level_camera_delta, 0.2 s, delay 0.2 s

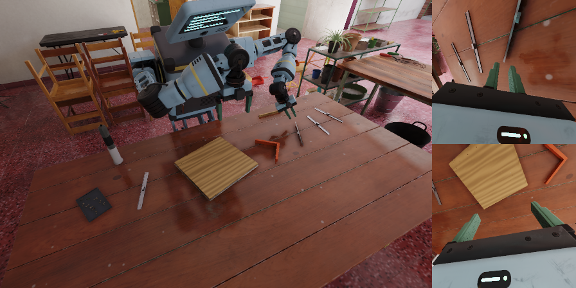R 58 433 674, 0 100 0, 91 0 41, 110. L 441 700 1045, 55 83 -6, -83 55 8, 21. Base. Camera 766, -2 66 75, 100 3 0

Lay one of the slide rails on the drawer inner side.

R500500500 L514528463500501500488 B500500500
